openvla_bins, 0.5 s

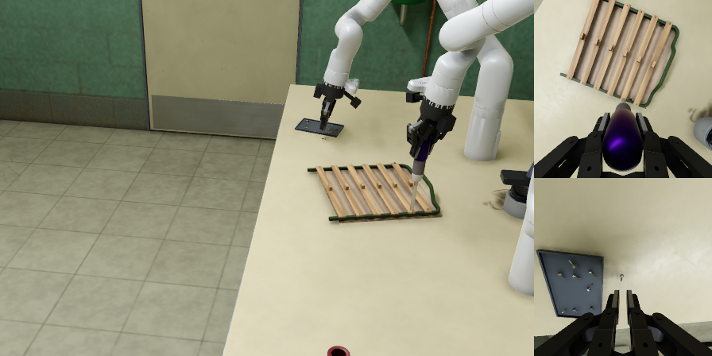R 184 -180 2048, -20 84 50, -25 45 -86, 10. L 386 -76 1566, -14 77 62, 86 -21 46, 36. Camera 884, 3 -88 -48

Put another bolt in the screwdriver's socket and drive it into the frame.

127 135 132 129 127 127 30 128 128 128 128 128 128 0
